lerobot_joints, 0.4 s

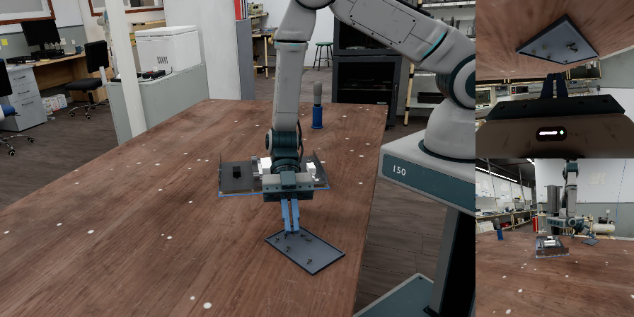R joints 42 52 1 122 78 58 7, 463 -103 54, 46 71 -54, -84 55 0, 6. Torso joints 524. Base. Camera 864 394 497, -45 -80 -40, -85 52 -7
{"j1.pos": 41.8, "j2.pos": 52.0, "j3.pos": 1.0, "j4.pos": 121.8, "j5.pos": 77.9, "j6.pos": 57.8, "j7.pos": 7.3, "grip.pos": 6, "t1.pos": 523.6, "forward.pos": 0.0, "left.pos": 0.0, "turn_left.pos": 0.0}

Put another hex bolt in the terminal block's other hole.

{"j1.pos": 36.8, "j2.pos": 45.2, "j3.pos": -7.7, "j4.pos": 119.0, "j5.pos": 67.6, "j6.pos": 50.1, "j7.pos": 18.7, "grip.pos": 4, "t1.pos": 523.5, "forward.pos": 0.0, "left.pos": -0.1, "turn_left.pos": 0.0}
